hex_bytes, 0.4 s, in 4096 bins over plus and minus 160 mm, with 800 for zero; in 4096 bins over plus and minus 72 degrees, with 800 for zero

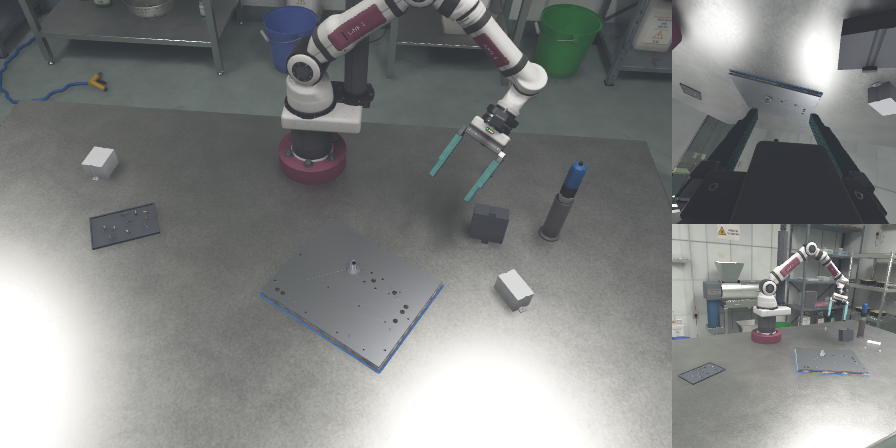R 239 809 811, -55 71 -43, 76 22 -61, 76. Camera 965, 0 76 65, 100 0 0

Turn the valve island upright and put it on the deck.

B65A236F968B6397A301F
